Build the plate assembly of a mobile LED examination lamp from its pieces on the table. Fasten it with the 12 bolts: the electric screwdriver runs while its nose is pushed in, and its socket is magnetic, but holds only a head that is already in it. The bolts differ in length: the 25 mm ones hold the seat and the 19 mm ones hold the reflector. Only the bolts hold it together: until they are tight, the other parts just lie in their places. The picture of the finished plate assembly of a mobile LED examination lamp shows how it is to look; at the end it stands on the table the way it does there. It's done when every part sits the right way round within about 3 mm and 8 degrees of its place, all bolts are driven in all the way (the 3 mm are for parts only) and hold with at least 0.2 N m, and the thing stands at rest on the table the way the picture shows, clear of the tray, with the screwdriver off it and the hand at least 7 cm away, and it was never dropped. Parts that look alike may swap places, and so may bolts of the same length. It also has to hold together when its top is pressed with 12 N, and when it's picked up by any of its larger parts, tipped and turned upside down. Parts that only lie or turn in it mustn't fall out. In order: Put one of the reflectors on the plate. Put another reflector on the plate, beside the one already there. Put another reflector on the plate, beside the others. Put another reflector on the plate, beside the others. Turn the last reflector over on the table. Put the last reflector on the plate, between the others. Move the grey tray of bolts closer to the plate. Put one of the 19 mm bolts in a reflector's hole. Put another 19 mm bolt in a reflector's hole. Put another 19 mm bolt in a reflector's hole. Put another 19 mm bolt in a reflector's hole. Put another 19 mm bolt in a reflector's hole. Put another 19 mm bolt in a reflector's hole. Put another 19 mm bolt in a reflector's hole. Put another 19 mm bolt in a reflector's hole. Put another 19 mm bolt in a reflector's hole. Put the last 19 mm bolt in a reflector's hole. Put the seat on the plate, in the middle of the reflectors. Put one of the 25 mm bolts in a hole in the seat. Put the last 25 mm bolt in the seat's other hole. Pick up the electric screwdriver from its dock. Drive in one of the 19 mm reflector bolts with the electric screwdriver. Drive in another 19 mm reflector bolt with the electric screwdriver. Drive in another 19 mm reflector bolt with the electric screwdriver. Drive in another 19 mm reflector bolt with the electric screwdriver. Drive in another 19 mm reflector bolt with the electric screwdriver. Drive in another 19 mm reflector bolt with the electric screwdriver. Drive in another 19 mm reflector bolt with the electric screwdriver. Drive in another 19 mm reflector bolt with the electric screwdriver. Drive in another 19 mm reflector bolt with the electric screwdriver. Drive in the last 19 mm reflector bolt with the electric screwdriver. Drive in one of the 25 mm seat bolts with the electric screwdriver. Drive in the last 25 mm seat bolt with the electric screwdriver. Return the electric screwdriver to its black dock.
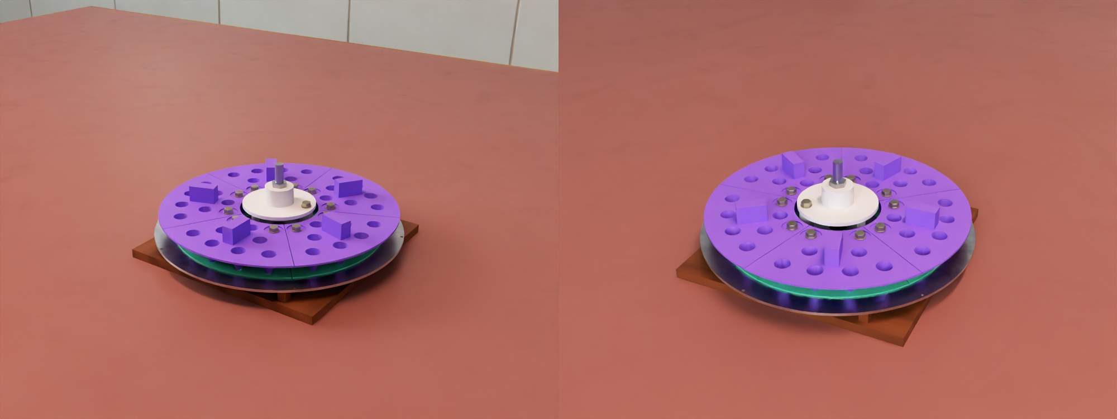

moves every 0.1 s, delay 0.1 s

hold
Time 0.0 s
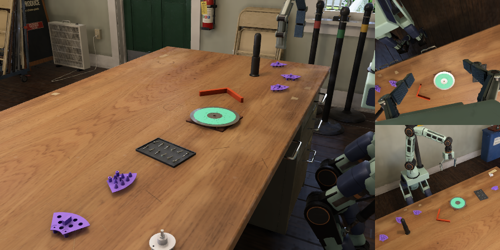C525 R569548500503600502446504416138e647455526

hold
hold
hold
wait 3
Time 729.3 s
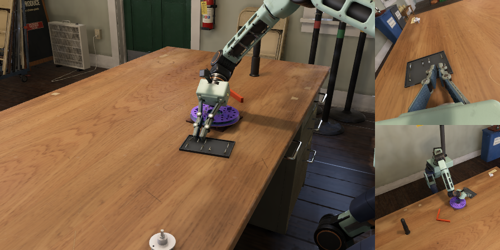C525 R509617497471558424407501536006e581515515

hold
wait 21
R500499500
R500495500
R500489501502500500500
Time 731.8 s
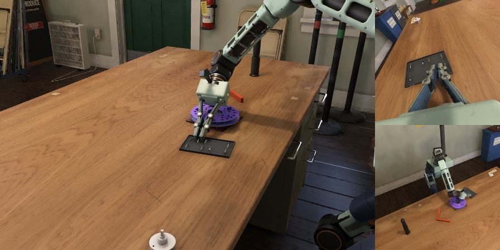C525 R509616497471558424407501536006e581514515

R501483503504500499500
R503478507509500497500
R504474511514499495500
R505474515519498493500
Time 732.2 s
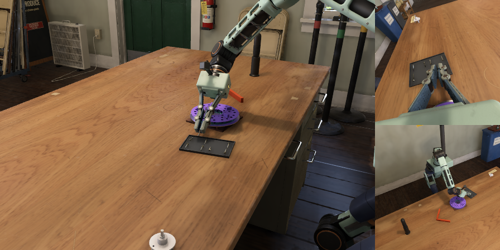C525 R510607500474568432407499536006e583501509

R506477519523499491500
R508480521525499490500
R509482522526498490500
R508486523526498490500
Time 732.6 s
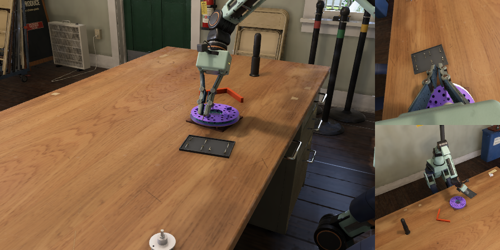C525 R513599507484589456406499534006e582485493

R508489523527499490500
R509492524527499490500
R510494526527499491500
R511499530527498492500
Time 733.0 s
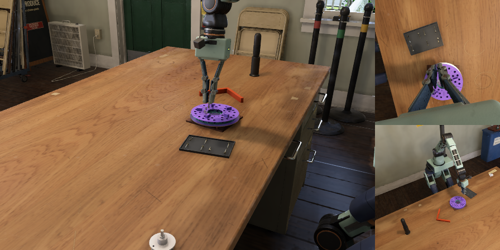C525 R517594519499600499405499532006e579478476

R513506535528498493500
R513514535527499494500e482507472
R512521532524499495500
R509524524518499496500
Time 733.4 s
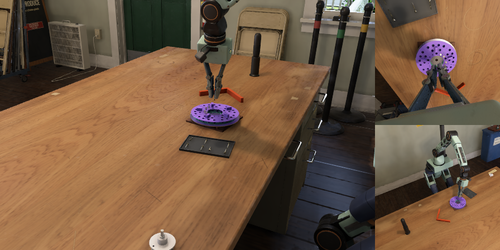C525 R522597532506594532405496530006e572480464

R506522516513499497500
R504517510508499498500
R502512504
R501507501
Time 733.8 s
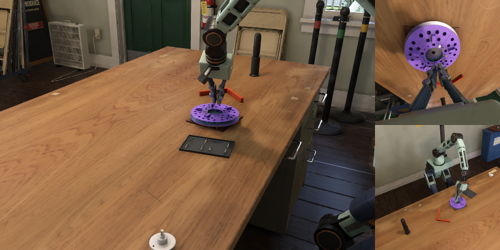C525 R524605539509588547404495528006e565486460

hold
hold
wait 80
R499501500
R499502500
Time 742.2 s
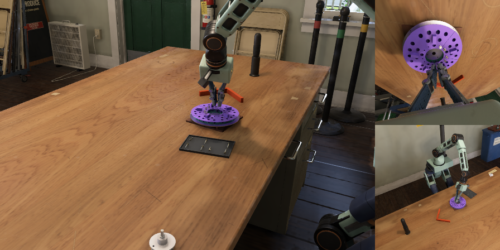C525 R524607539509588548404495528006e565487460

R499503500
R499503500
hold
R500501500
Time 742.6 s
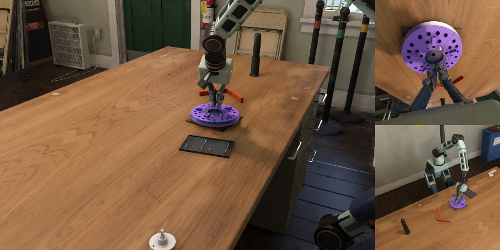C525 R524608539509588548404495528006e564487460

R500501500
hold
R500501500
hold
R500501500
hold
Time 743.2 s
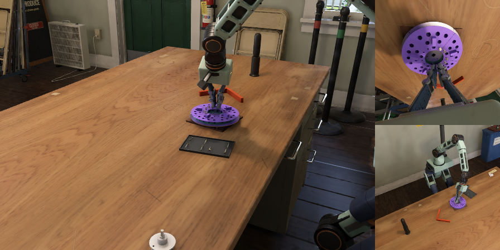C525 R524608539509588548404495528006e564488460

R500501500
hold
R500501501
R500502500
R500502500
hold
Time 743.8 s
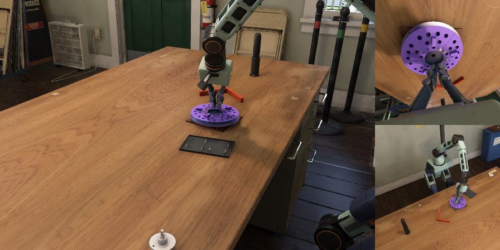C525 R524609539509588547404495528006e563488460

hold
hold
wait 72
R500500500500500500505
hold
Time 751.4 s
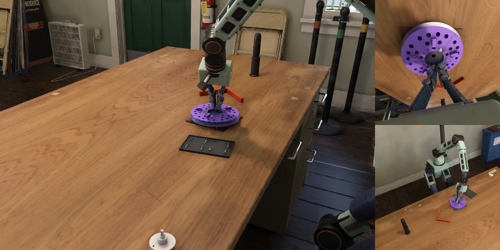C525 R524609539509588548404495528010e563488460

hold
hold
hold
hold
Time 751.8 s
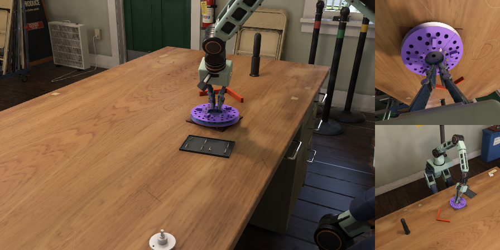C525 R524609539509588548404495528011e563488460

hold
hold
hold
hold
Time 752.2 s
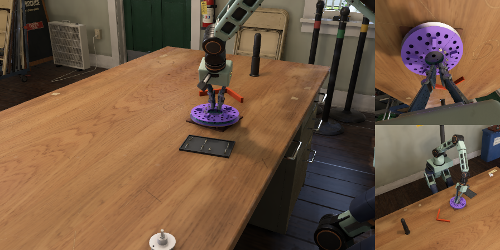C525 R524609539509588548404495528011e563488460

hold
hold
hold
hold
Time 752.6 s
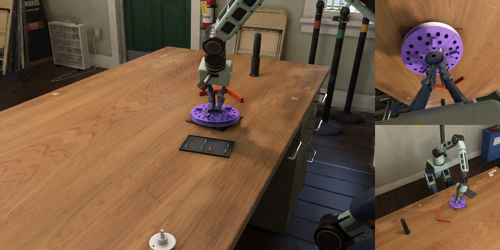C525 R524609539509588548404495528011e563488460

hold
hold
hold
hold
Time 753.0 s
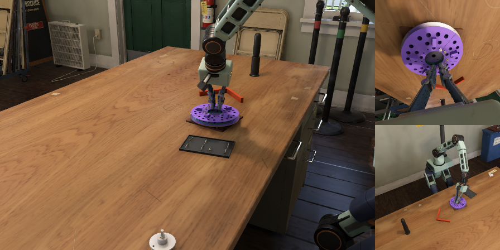C525 R524609539509588548404495528011e563488460

hold
hold
hold
hold
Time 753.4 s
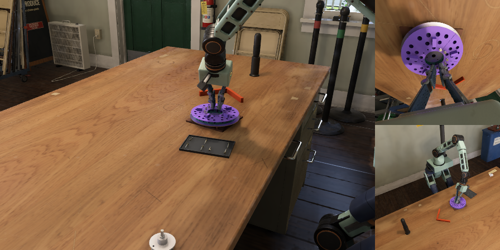C525 R524609539509588548404495528011e563488460

hold
hold
hold
hold
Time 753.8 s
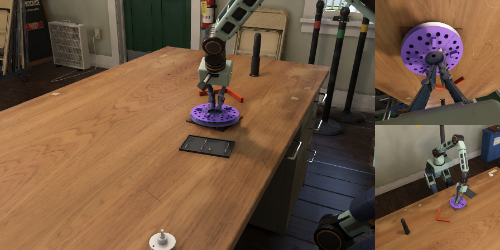C525 R524609539509588548404495528011e563488460

hold
hold
hold
hold
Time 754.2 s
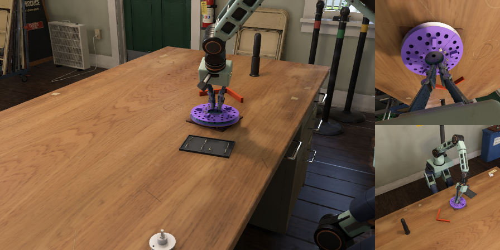C525 R524609539509588548404495528011e563488460

hold
hold
hold
hold
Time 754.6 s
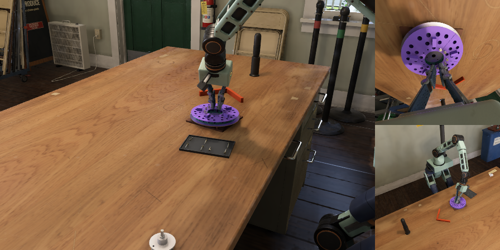C525 R524609539509588548404495528011e563488460

hold
hold
hold
hold
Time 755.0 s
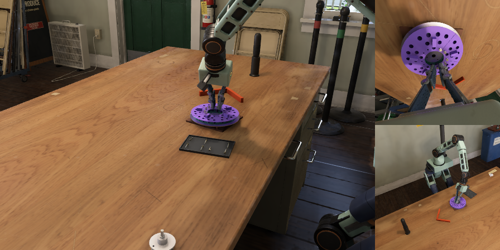C525 R524609539509588548404495528011e563488460

hold
hold
hold
hold
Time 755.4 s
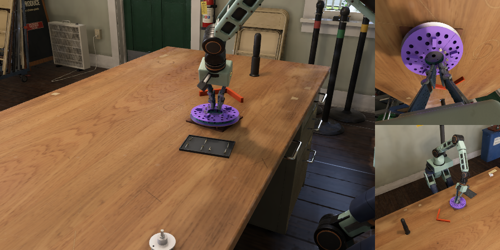C525 R524609539509588548404495528011e563488460

hold
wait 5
R500499500
R500497500
R500493500
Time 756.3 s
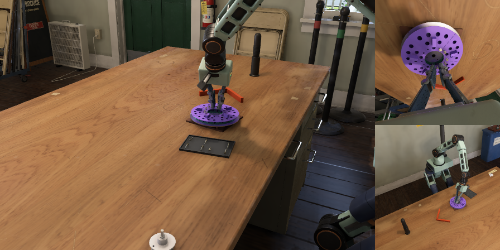C525 R524609539509588548404495528011e564488460

R500489500
R499483496497500501500
R498477490493501502506
R497475481487501502500
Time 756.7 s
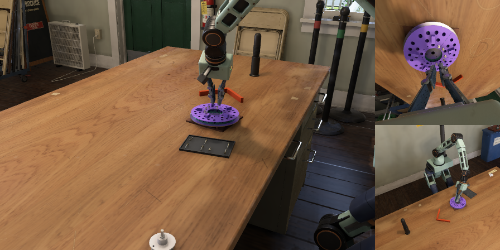C525 R523600536508591541404495529017e568483461

R494476471481501503500
R492482465476502505500
R491489463473502506505
R490497464471502507500
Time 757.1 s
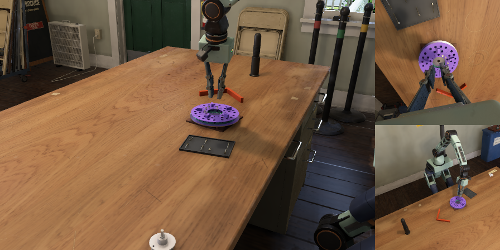C525 R521593523502599512405498532023e579476471

R492502467471501508500
R494507470471501509500
R494510474472502510500
R494515476472502511500
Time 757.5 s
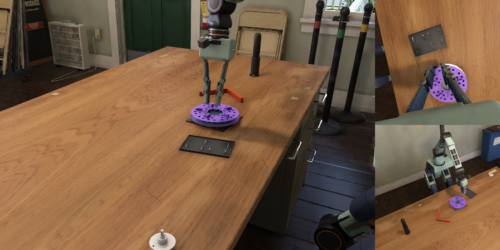C525 R517596508488594467406500534022e583479487

R494518477471501511500
R494521478472501511500
R494524478473502510500
R495523481477502509500
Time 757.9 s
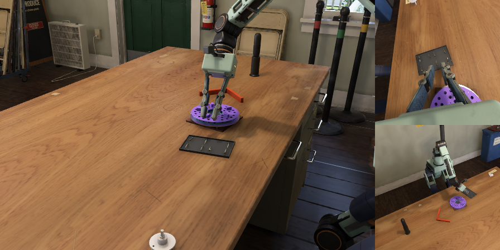C525 R515604500476574437407500536022e585494505

R496522486482502508500
R498516491488501505500
R500512494493501502500
R499506497
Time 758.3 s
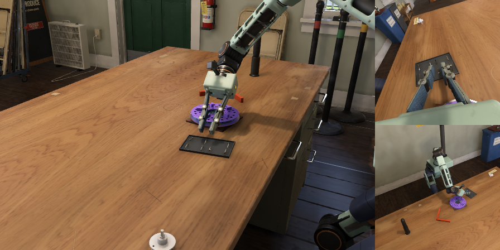C525 R514611495470558424407500537022e585507514

R500502499
R500500500500500500500
hold
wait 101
R500502500500499501500
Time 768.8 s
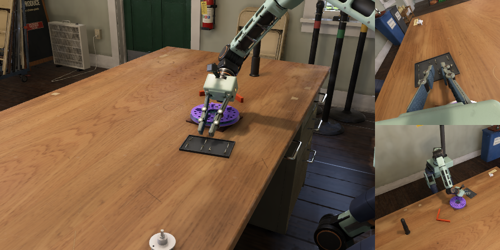C525 R514612495470558424407500537022e585507515

R500504500500498501492
R500506500500497500500
R500508500500496500500
R500509500500497500500
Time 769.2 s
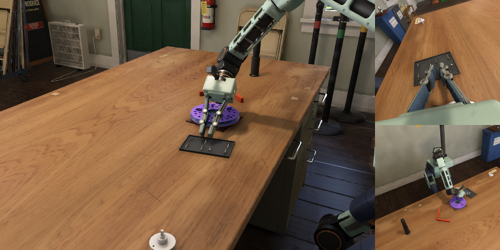C525 R514614495473557423406499533014e584511515

R500508500500498500500
R500505500
R500503500500500500500
R500502500
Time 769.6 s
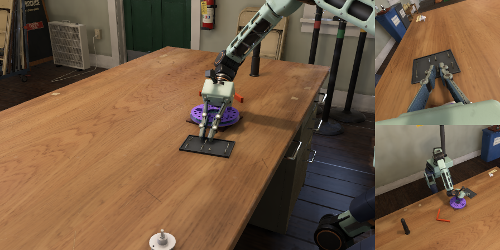C525 R514617495474557422405500532014e583513516

hold
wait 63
R500502500500500500492
hold
hold
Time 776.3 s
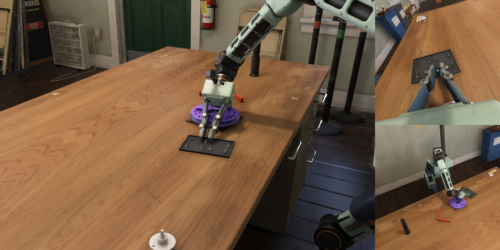C525 R514617495474557422405500532006e583514516

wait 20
R500501500
R500498500
R500494500
R500487501502500499500
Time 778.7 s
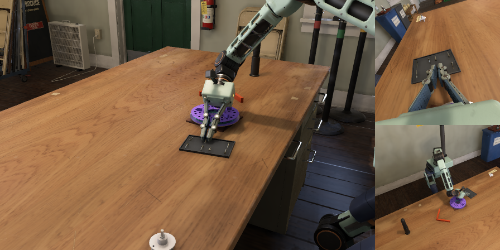C525 R514616495474557422405500532006e583512515

R501481504505501498500
R502477508510501496500
R504475512515501494500
R505475516520502492500
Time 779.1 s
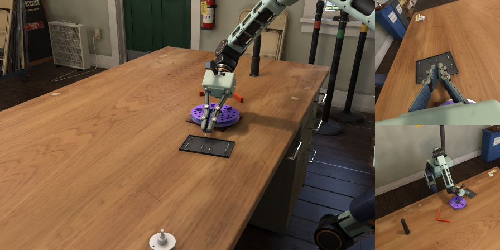C525 R515608498475566429406500533006e584498508

R506477519524502490500
R506480521526502489500
R506484521526502489500
R507487522526502489500
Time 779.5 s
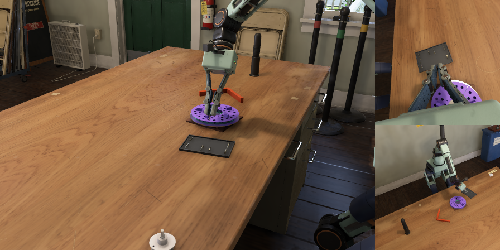C525 R517598506485590458407501537006e584481490

R507490523526503489500
R507493525527504489500
R508496528527504490500
R510502532527504490500
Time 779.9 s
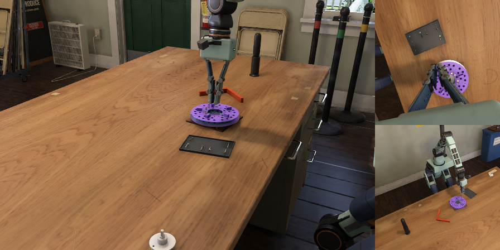C525 R521594518500600501409499542006e580475474

R511507535527505491500
R510514534525506492500
R508520531522505493500
R507523524517504494500e473524482
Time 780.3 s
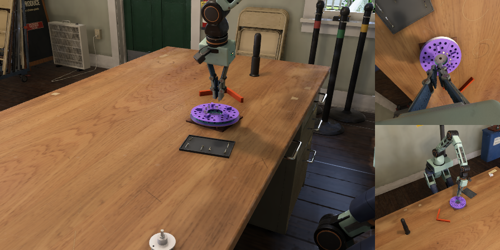C525 R525599533513593535413494548006e570481462

R505521516512502496500
R504516510507501498500
R502511504
R500505501501500500500
